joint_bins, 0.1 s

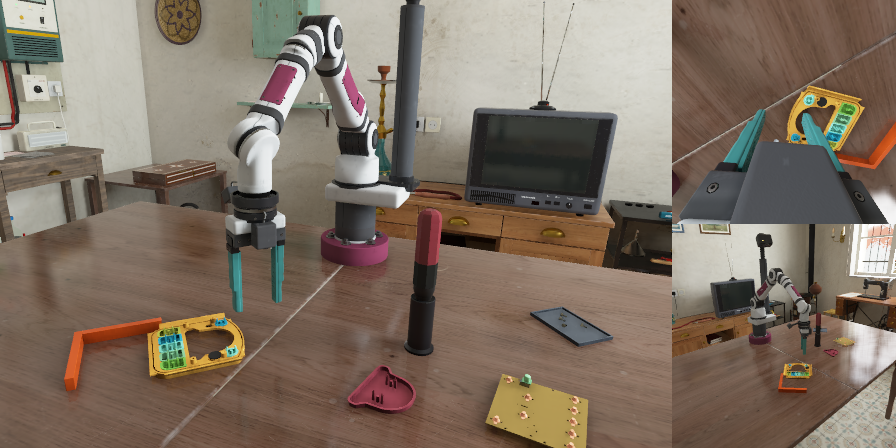R joints 0 43 88 -16 57 -68, 460 -3 86, 0 -1 -100, 80 -59 1, 54. Camera 1018 343 416, -89 -34 -30, -37 93 2

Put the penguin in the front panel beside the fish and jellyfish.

119 130 123 128 131 126 173
